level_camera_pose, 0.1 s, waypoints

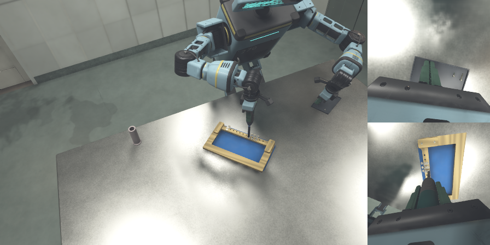R 183 1015 896, 1 100 -1, -40 0 -91, 36. L 582 1180 1105, -25 94 23, 68 0 74, 2. Base. Camera 1197, -9 75 66, 99 12 0
R546754474501600499460500409036 L645795526475594523568500574002 B500500500

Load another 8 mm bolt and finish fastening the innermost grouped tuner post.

R546754474501600499459500409000 L645793526475594523567500574000
